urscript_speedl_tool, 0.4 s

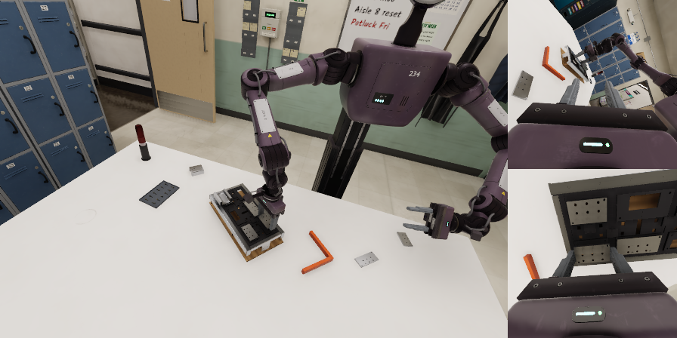R 104 659 557, 0 100 0, -53 -1 85, 65. L 573 553 511, -100 0 8, 4 -87 50, 48. Base. Camera 753, 5 61 79, 100 -9 0

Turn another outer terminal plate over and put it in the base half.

speedl(in_tool([0.001, 0.001, 0.018, 0.00, 0.00, 0.00]), a=5) # right
rq_move(127) # right
speedl(in_tool([0.000, 0.000, 0.000, 0.00, 0.00, 0.00]), a=5) # left
rq_move(143) # left
set_base([0.000, 0.000, 0.000])
